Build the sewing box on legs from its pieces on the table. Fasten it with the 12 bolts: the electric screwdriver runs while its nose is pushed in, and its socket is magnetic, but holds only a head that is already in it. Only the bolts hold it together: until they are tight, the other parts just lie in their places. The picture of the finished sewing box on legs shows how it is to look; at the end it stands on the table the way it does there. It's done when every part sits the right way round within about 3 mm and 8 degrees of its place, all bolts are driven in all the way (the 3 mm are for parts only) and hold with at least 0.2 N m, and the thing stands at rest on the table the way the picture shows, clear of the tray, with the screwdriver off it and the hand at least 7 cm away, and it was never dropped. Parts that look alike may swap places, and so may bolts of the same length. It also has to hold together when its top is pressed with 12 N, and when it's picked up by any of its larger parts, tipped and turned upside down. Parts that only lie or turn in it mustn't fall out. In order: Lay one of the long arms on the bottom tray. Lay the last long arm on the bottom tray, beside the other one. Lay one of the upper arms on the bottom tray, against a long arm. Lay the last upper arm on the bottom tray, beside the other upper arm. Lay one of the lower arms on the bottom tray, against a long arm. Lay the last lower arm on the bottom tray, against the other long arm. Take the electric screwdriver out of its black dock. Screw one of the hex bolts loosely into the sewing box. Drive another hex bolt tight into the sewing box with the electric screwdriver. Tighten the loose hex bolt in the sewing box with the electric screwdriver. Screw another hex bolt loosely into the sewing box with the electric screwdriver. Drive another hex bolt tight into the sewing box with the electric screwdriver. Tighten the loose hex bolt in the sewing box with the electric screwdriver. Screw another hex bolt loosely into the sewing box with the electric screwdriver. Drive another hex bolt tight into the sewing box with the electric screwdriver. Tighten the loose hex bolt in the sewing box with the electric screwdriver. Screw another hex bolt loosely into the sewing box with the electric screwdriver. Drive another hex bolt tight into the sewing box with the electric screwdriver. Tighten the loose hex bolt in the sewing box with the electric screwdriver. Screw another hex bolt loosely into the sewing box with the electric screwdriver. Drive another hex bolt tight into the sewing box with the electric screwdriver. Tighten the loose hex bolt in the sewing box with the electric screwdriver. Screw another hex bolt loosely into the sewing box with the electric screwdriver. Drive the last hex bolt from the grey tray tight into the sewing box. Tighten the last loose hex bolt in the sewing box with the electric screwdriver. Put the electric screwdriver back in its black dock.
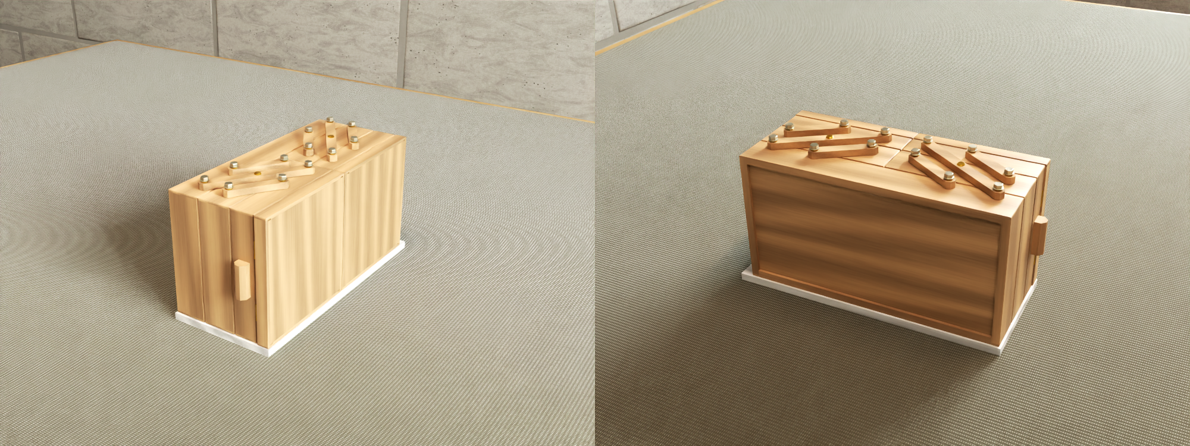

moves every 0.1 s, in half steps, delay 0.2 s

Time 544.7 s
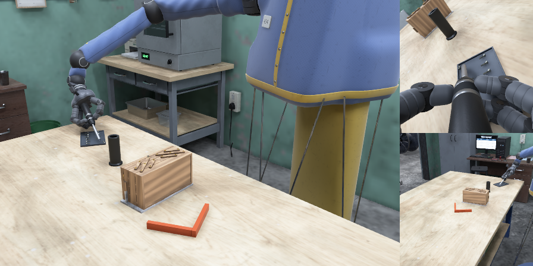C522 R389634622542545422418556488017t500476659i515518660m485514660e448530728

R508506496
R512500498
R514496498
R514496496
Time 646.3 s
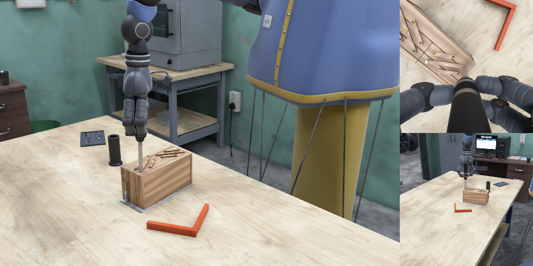C522 R460592483497600496498495400017t500476658i515518659m485513659e437469586

hold
hold
hold
hold
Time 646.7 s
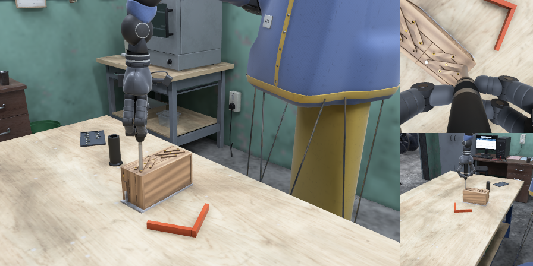C522 R460592483497600496498495400017t500476658i515518659m485513659e437469586

hold
hold
hold
hold
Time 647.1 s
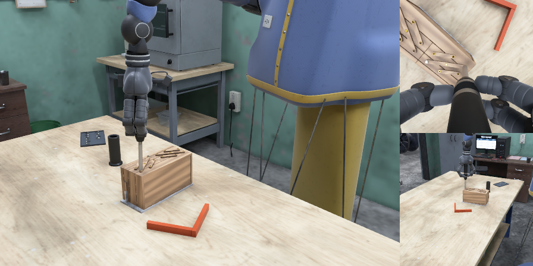C522 R460592483497600496498495400017t500476658i515518659m485513659e437469586

hold
hold
hold
hold
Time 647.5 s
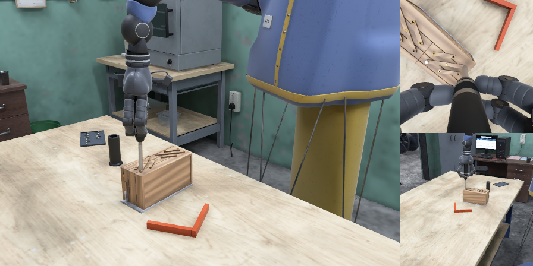C522 R460592483497600496498495400017t500476658i515518659m485513659e437469586

hold
hold
hold
hold
